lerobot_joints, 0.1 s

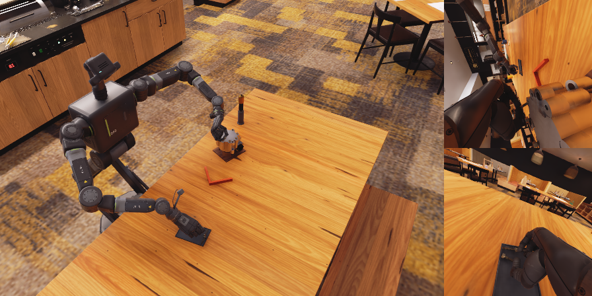R joints 65 32 -82 72 29 -35 76, 662 -140 28, 23 30 -93, 97 -10 20, 5, tips 18 32 107, 18 62 108, 7 43 74, -10 40 66, -21 39 60. L joints 77 82 -93 97 155 -35 -151, 501 352 157, 80 -16 -57, 18 98 -2, 0, tips 18 -36 106, 19 -52 108, 7 -45 63, -10 -43 56, -22 -42 51. Torso joints 277. Base. Camera 1263 -829 1383, -41 62 -67, 84 54 -2
{"right_j1.pos": 64.9, "right_j2.pos": 31.7, "right_j3.pos": -81.5, "right_j4.pos": 71.7, "right_j5.pos": 29.1, "right_j6.pos": -34.8, "right_j7.pos": 76.2, "right_grip.pos": 5, "right_thumb_x.pos": 17.6, "right_thumb_y.pos": 32.4, "right_thumb_z.pos": 106.6, "right_index_x.pos": 17.9, "right_index_y.pos": 61.7, "right_index_z.pos": 108.1, "right_middle_x.pos": 6.6, "right_middle_y.pos": 43.3, "right_middle_z.pos": 74.2, "right_ring_x.pos": -9.6, "right_ring_y.pos": 40.0, "right_ring_z.pos": 66.0, "right_little_x.pos": -21.1, "right_little_y.pos": 38.8, "right_little_z.pos": 59.6, "left_j1.pos": 77.3, "left_j2.pos": 81.7, "left_j3.pos": -93.1, "left_j4.pos": 97.2, "left_j5.pos": 154.7, "left_j6.pos": -35.3, "left_j7.pos": -150.6, "left_grip.pos": 0, "left_thumb_x.pos": 18.3, "left_thumb_y.pos": -36.2, "left_thumb_z.pos": 106.2, "left_index_x.pos": 19.3, "left_index_y.pos": -51.6, "left_index_z.pos": 108.2, "left_middle_x.pos": 6.9, "left_middle_y.pos": -45.1, "left_middle_z.pos": 62.6, "left_ring_x.pos": -10.2, "left_ring_y.pos": -42.9, "left_ring_z.pos": 56.1, "left_little_x.pos": -21.9, "left_little_y.pos": -41.9, "left_little_z.pos": 50.9, "t1.pos": 277.2, "forward.pos": 0.0, "left.pos": 0.0, "turn_left.pos": 0.0}

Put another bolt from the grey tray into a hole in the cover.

{"right_j1.pos": 65.0, "right_j2.pos": 31.9, "right_j3.pos": -81.5, "right_j4.pos": 71.9, "right_j5.pos": 29.2, "right_j6.pos": -34.9, "right_j7.pos": 76.2, "right_grip.pos": 5, "right_thumb_x.pos": 17.7, "right_thumb_y.pos": 32.5, "right_thumb_z.pos": 106.6, "right_index_x.pos": 17.9, "right_index_y.pos": 61.6, "right_index_z.pos": 108.1, "right_middle_x.pos": 6.5, "right_middle_y.pos": 43.4, "right_middle_z.pos": 73.7, "right_ring_x.pos": -9.6, "right_ring_y.pos": 40.0, "right_ring_z.pos": 66.1, "right_little_x.pos": -20.9, "right_little_y.pos": 38.8, "right_little_z.pos": 59.7, "left_j1.pos": 77.0, "left_j2.pos": 81.8, "left_j3.pos": -92.5, "left_j4.pos": 97.3, "left_j5.pos": 154.4, "left_j6.pos": -35.4, "left_j7.pos": -150.3, "left_grip.pos": 0, "left_thumb_x.pos": 18.7, "left_thumb_y.pos": -40.3, "left_thumb_z.pos": 104.3, "left_index_x.pos": 20.3, "left_index_y.pos": -47.2, "left_index_z.pos": 105.3, "left_middle_x.pos": 6.9, "left_middle_y.pos": -45.1, "left_middle_z.pos": 62.6, "left_ring_x.pos": -10.3, "left_ring_y.pos": -43.2, "left_ring_z.pos": 56.0, "left_little_x.pos": -21.5, "left_little_y.pos": -41.8, "left_little_z.pos": 51.1, "t1.pos": 275.8, "forward.pos": 0.0, "left.pos": -0.1, "turn_left.pos": 0.0}
